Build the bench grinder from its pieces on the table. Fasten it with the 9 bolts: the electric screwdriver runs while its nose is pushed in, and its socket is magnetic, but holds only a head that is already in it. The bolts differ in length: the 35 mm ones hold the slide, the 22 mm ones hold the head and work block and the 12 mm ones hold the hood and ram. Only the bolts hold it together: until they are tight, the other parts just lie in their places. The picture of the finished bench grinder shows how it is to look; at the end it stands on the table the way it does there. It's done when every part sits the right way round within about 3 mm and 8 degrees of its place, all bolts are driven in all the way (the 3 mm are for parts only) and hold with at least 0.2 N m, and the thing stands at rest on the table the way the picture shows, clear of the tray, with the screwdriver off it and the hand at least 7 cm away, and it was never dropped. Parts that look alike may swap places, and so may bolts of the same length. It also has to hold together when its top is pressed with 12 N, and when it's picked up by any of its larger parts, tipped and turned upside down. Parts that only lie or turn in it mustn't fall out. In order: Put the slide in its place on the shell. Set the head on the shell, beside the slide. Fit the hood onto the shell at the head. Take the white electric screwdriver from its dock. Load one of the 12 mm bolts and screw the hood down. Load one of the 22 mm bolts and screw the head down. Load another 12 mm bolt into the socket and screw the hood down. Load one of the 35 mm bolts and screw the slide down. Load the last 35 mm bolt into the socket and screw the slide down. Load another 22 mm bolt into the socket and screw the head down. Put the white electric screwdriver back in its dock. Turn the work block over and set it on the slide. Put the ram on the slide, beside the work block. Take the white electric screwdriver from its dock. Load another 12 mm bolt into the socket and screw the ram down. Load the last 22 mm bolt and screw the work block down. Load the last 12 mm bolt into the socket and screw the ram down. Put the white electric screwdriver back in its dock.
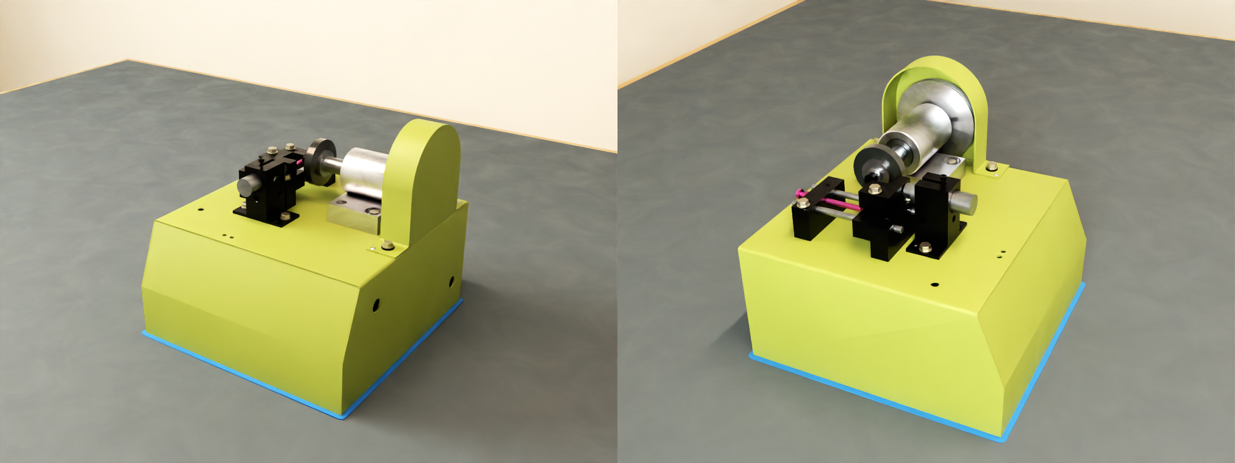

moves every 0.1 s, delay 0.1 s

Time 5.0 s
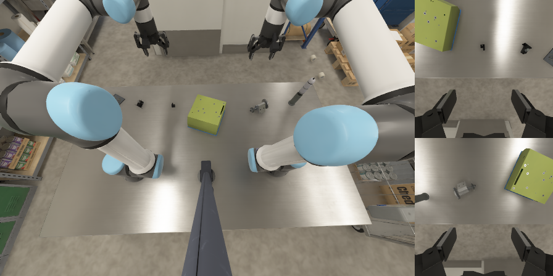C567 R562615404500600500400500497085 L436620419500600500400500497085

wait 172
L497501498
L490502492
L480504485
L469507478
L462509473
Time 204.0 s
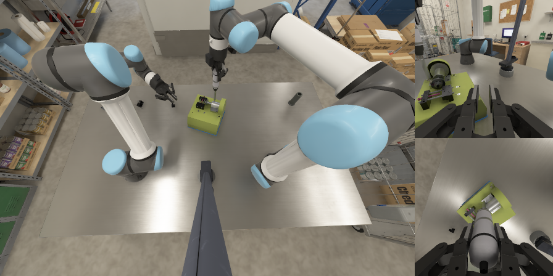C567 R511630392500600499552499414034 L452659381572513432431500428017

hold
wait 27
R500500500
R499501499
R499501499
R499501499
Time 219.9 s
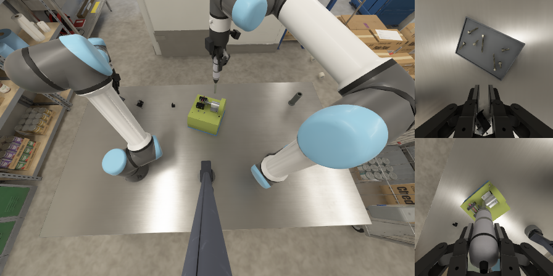C567 R510614392500600499552499414034 L342689419491594467511534594015

L483523507508509496500
L493521503504504498500
L498515501
hold
L500501500501501501500
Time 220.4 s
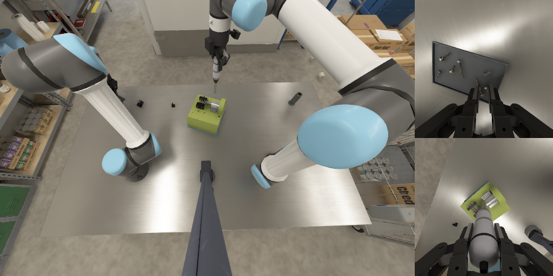C567 R510614391500600499552499414034 L333700422495598479527521594015

hold
hold
hold
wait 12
L500501500
L500503499500499500500
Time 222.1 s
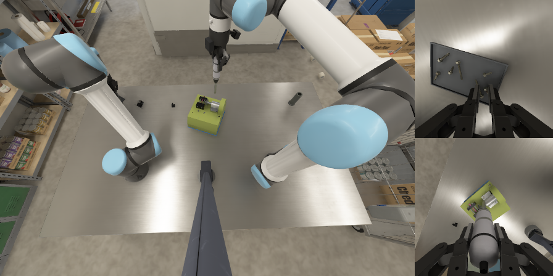C567 R510614391500600499552499414034 L333700422494598480528521594015

L499504499
L499503500
L500503500
L500504500
L500504500
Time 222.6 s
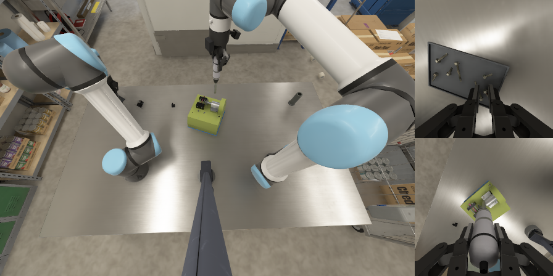C567 R510614391500600499552499414034 L333702422494598480527521594015

L500504500
L500503500
L500503500
L500503500
L500504500
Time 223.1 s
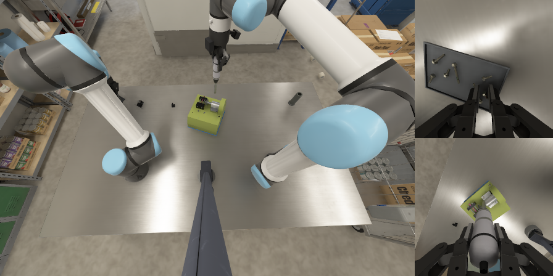C567 R510614391500600499552499414034 L333704422494598480527521594015

L500503500
L500500500
hold
hold
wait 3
L500500500500500500493
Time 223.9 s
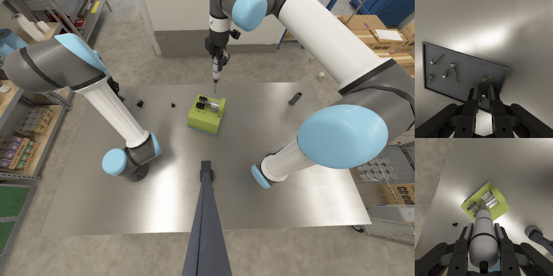C567 R510614391500600499552499414034 L333705422494598480527521594015

hold
hold
L500501500500500500497
hold
hold
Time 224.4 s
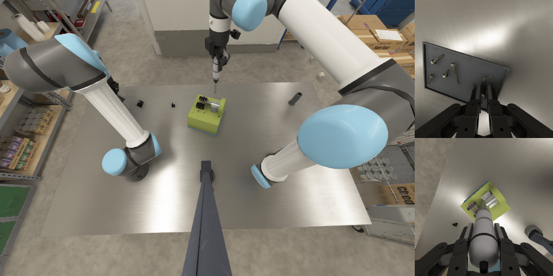C567 R510614391500600499552499414034 L333704422494598480527521594007

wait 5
L500500499
L499496497500502500500
L497491495500504500500
L494492489500508500500
L492497482500513500500
L491501481500515500500
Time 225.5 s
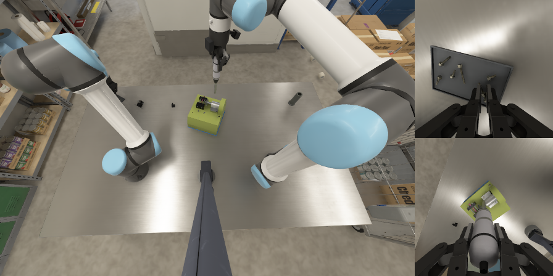C567 R510614391500600499552499414034 L332702419493598481533521592007

L491503483500513500500
L494505488500508500500
L498507495500504500500
L499506499
hold
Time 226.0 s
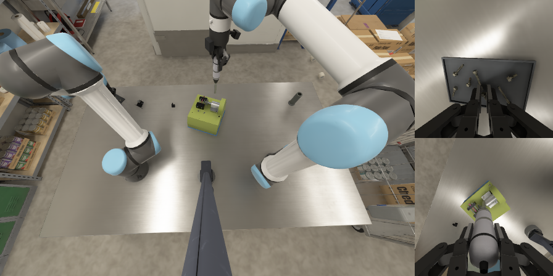C567 R510614391500600499552499414034 L328704412490598483550520584007

hold
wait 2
L500500500500500501508
hold
L500500500500500500500
hold
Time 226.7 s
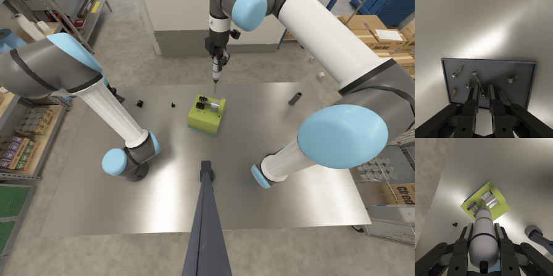C567 R510614391500600499552499414034 L328704412489598482550521584015

hold
hold
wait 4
L501497500
L501490500501498500500
L502488499503494499500
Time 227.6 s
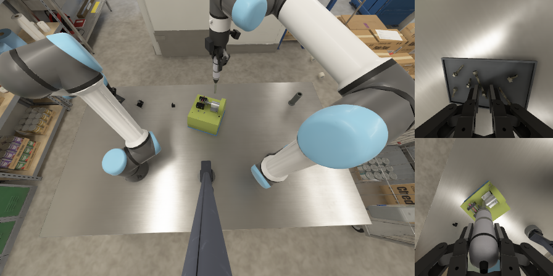C567 R510614391500600499552499414034 L328703412489598483550521584016

L505493498505489498500
L507499497507485497494
L507502496508483497500
L506501497508484497500
L506501498507487498500
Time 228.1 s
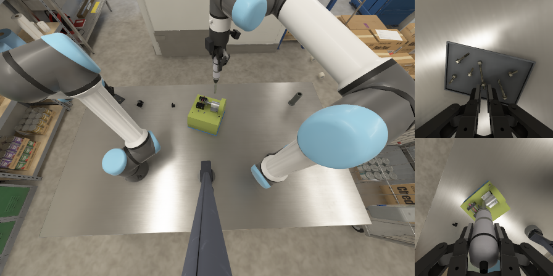C567 R510614391500600499552499414034 L331701410496600492528509596009

L505501498505490498500
L504500499504492498500
L503500499503494499500
hold
hold
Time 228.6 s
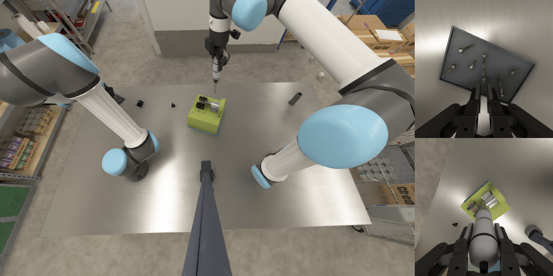C567 R510614391500600499552499414034 L333701410499600500512500599009

hold
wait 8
L500501500500501500500
L500502499499503500500
L500502499498505500500
L499502499498505500500
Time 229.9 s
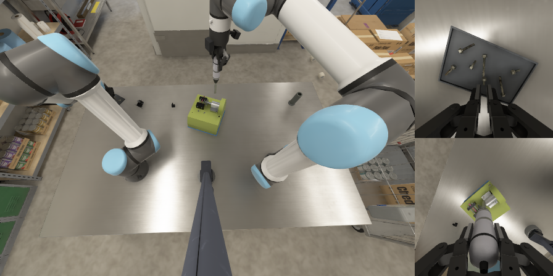C567 R510614391500600499552499414034 L333702409499600499516501599009

L499502500498505500500
L500502500498504500500
L500503500
L500504500
L500504500
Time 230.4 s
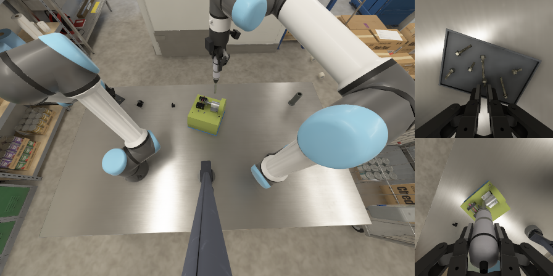C567 R510614391500600499552499414034 L333703409499600496522504597009

L500503500500501500500
L500503500
L500504500500500500500
L500504500
L500503500
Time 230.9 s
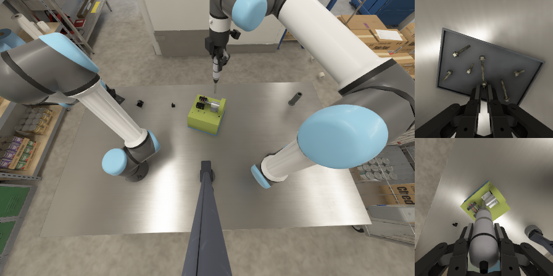C567 R510614391500600499552499414034 L333705409499600496523504597009

L500500500
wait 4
L500500500500500500491
hold
hold
hold
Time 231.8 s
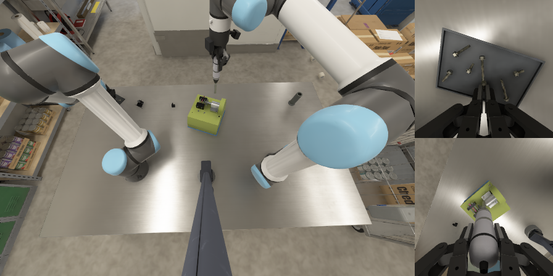C567 R510614391500600499552499414034 L333705409499600496523504597003

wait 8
R496498499 L500497500
R486496497 L500487500
R474494494 L505477499498498501500
R462491491 L516469496494492503500
R454490490 L527470493490486506500
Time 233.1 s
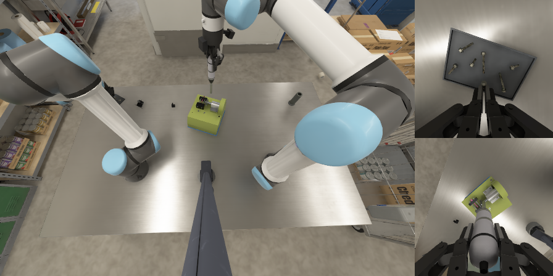C567 R502612390501600500552499414034 L335698409498600494520506598003

R451489489 L534477491486482508500
R449489488 L540485490484479508500
R448489488 L543487489483478508500
R449490488 L543487488482477509500
R452491489 L543487489483477508500
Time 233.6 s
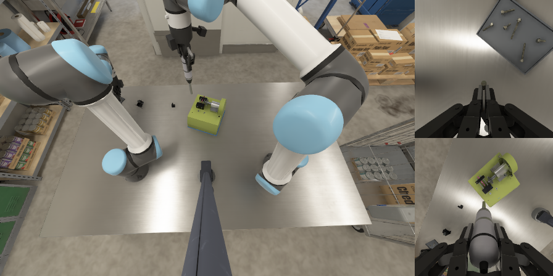C567 R472606383501600500552499414034 L358687403490593464476533591003

R457494491500499501500 L544487490483478508500
R463499493 L545487489482478508500
R472503495 L545487489482477508500
R484509497 L544488489483477508500
R493510499 L543488489483477508500
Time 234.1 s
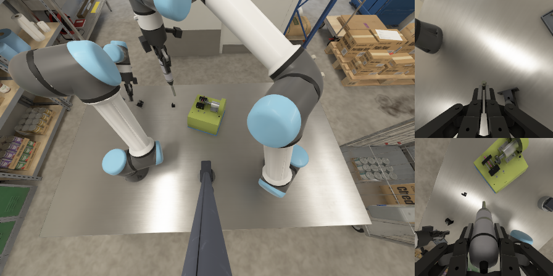C567 R455606379501600500552500415034 L379680398496578438440548564003

L543487489483477508500
R500500500 L543487490483477508500
L543488491483477508500
L545488490482476508500
L546487490482476508500
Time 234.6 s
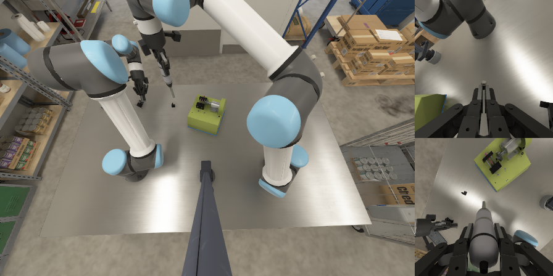C567 R454608379500600500552500415034 L403673392515557419414548518003

L544487491483477508500
L544487491483476508500
L544487491484477508500
L544487492484477508500
L543487492484477508500
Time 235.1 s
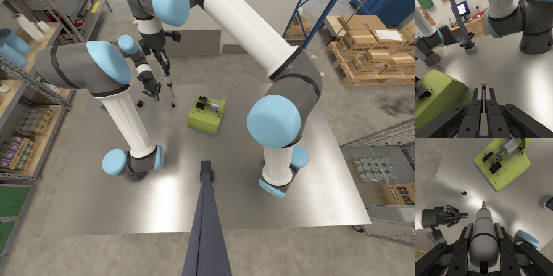C567 R454608379500600500552500415034 L429665386544535418411528464003

L541488493485478508500
L537490494486480507500
L532491494488482506500
L525492495491486505500
L520494497493489504500
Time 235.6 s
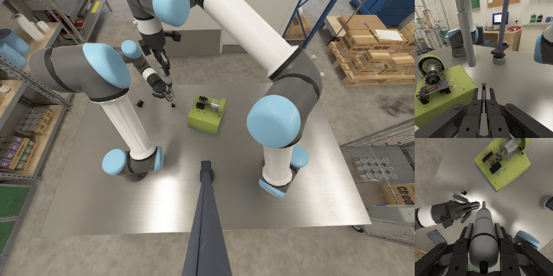C567 R454608379500600500552500415034 L447660382565525428425506434003

L513497498495492502500
L506498499
hold
hold
hold
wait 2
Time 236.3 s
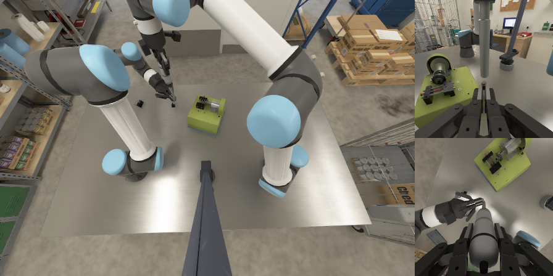C567 R454608379500600500552500415034 L451659382570523433431501428003

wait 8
R500500500
R500503501
R500504501
R500504501
hold
R500500500
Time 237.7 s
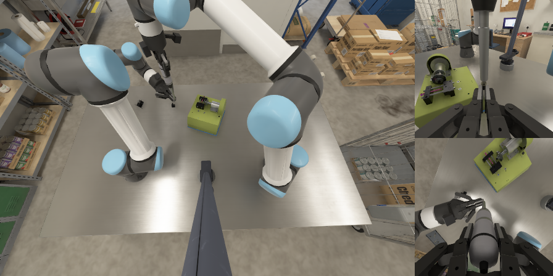C567 R454610380500600500552500415034 L451659382570523433431501428003

hold
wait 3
R500500500
R500501500500507500500
R500501500500528500500
R500500499500548500500
